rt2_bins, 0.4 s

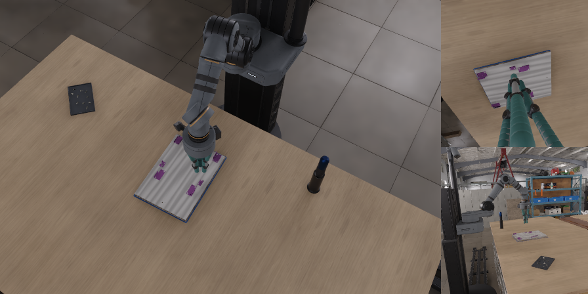R 571 143 128, 0 0 -100, 84 54 0, 13. Base. Camera 1207 586 1475, -46 -27 -84, -52 85 2

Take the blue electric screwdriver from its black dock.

0 118 146 138 128 128 120 148 128 128 128
